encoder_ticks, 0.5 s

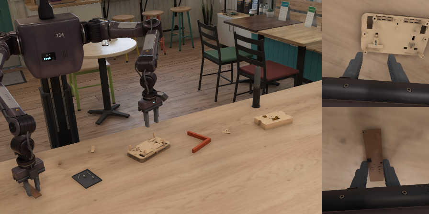R joints 79 19 -115 42 -63 13 97, 612 -243 775, -1 0 -100, -35 94 0, 28. L joints 94 55 -110 90 -73 1 -34, 501 325 880, 0 1 -100, 35 -94 -1, 47. Torso joints 743. Base. Camera 1964 -264 1662, -84 37 -41, 42 90 -5
2950,2263,743,2521,1330,2200,3157,28,3116,2672,795,3077,1216,2064,1660,47,743,0,0,2048

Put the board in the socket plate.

3028,2339,765,2664,1293,2194,3214,18,3079,2751,863,3133,1296,2190,1677,40,742,0,0,2048
